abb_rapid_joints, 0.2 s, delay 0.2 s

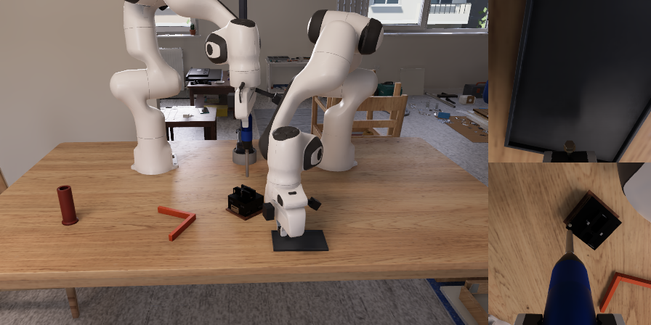R joints 18 -10 28 136 9 53 -39, 380 -5 287, -3 3 -100, 98 -17 -3, 34. L joints 12 38 15 113 -18 31 -36, 597 83 38, 0 0 -100, 97 25 0, 2. Camera 1541 -49 631, -92 3 -38, 3 100 0
T_ROB_R: MoveAbsJ [18.4,-10.3,28.2,136.1,9.3,53.0,-39.3], vmax, fine, tool0;
T_ROB_R: g_MoveTo 34.4;
T_ROB_L: MoveAbsJ [11.6,38.1,15.1,113.2,-18.2,31.2,-35.8], vmax, fine, tool0;
T_ROB_L: g_MoveTo 2.1;

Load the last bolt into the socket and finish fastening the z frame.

T_ROB_R: MoveAbsJ [18.4,-10.4,28.2,136.0,9.3,53.1,-39.3], vmax, fine, tool0;
T_ROB_R: g_MoveTo 0.0;
T_ROB_L: MoveAbsJ [11.5,37.8,15.1,113.3,-17.9,31.3,-35.5], vmax, fine, tool0;
T_ROB_L: g_MoveTo 3.9;
